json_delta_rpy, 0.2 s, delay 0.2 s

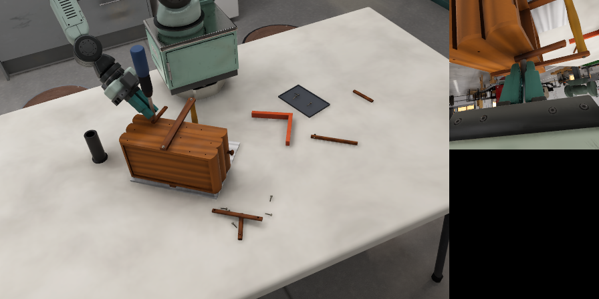R 311 -229 188, 56 47 -68, -63 78 2, 10. Camera 1239 -337 920, -67 22 -70, 39 92 -8

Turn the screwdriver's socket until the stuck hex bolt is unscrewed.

{"arm": {"position": {"x": 1.0, "y": -1.6, "z": 0.1}, "rotation": {"roll": 0.4, "pitch": 0.1, "yaw": 7.9}, "grip": 0.00}}
